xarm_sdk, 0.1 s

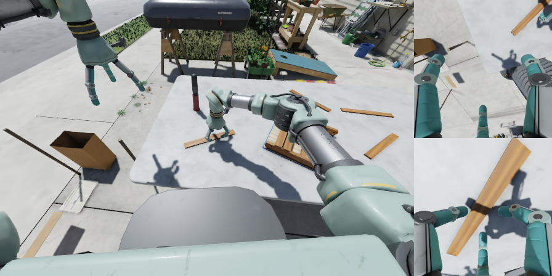R 581 -72 788, 0 -1 -100, -96 -30 0, 60, tips 0 -38 140, 33 19 139, -33 19 139. L 553 283 1097, 0 0 -100, 0 -100 0, 142, tips 0 82 147, 71 -41 147, -71 -41 147. Base. Head -3 51. Camera 103 -3 1359, 63 -4 -78, -5 -100 0
right.set_servo_cartesian([581.0, -72.1, 788.2, 179.7, -0.3, -72.8])
right.set_gripper_position(359)
right.move_thumb(0.0, -37.9, 140.0)
right.move_index(32.8, 19.2, 139.4)
right.move_middle(-32.9, 19.1, 139.3)
left.set_servo_cartesian([552.9, 282.9, 1097.4, 179.8, 0.2, 0.1])
left.set_gripper_position(850)
left.move_thumb(0.0, 82.0, 146.6)
left.move_index(71.1, -41.0, 146.5)
left.move_middle(-71.1, -41.0, 146.5)
base.move(0.0, 0.0, 0.0)
head.move(-3.1, 50.5)

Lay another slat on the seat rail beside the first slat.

right.set_servo_cartesian([575.5, -49.8, 781.7, 179.8, -0.2, -72.8])
right.set_gripper_position(362)
right.move_thumb(0.0, -38.0, 140.0)
right.move_index(32.9, 19.2, 139.3)
right.move_middle(-33.0, 19.1, 139.2)
left.set_servo_cartesian([552.9, 283.0, 1097.4, 179.9, 0.2, 0.1])
base.move(0.0, -0.2, 0.0)
